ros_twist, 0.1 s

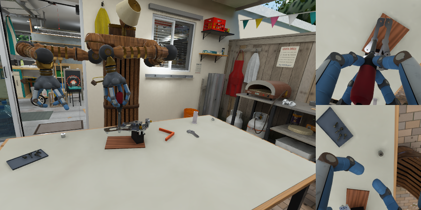R 523 -483 239, 0 0 -100, -71 71 0, 32, tips 0 -25 163, 146 0 157, 0 26 163, -146 0 158. L 658 -105 285, 10 22 -97, -41 -88 -25, 32, tips 0 26 177, 25 0 177, -2 -26 176, -25 1 177. Base. Camera 1548 -196 540, -90 33 -27, 33 94 7

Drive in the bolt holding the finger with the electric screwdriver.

right_twist: {linear: {x: 0.000, y: 0.000, z: 0.000}, angular: {x: 0.00, y: 0.00, z: 0.00}}
right_gripper: {position: 0.032}
right_thumb: {thumb_x: 0.000, thumb_y: 0.000, thumb_z: 0.000}
right_index: {index_x: 0.000, index_y: 0.000, index_z: 0.000}
right_middle: {middle_x: 0.000, middle_y: 0.000, middle_z: 0.000}
right_ring: {ring_x: 0.000, ring_y: 0.000, ring_z: 0.000}
left_twist: {linear: {x: -0.001, y: -0.002, z: -0.012}, angular: {x: 0.00, y: 0.00, z: 0.00}}
left_gripper: {position: 0.017}
left_thumb: {thumb_x: 0.000, thumb_y: 0.000, thumb_z: 0.000}
left_index: {index_x: 0.000, index_y: 0.000, index_z: 0.000}
left_middle: {middle_x: 0.000, middle_y: 0.000, middle_z: 0.000}
left_ring: {ring_x: 0.000, ring_y: 0.000, ring_z: 0.000}
cmd_vel: {linear: {x: 0.000, y: 0.000}, angular: {z: 0.00}}
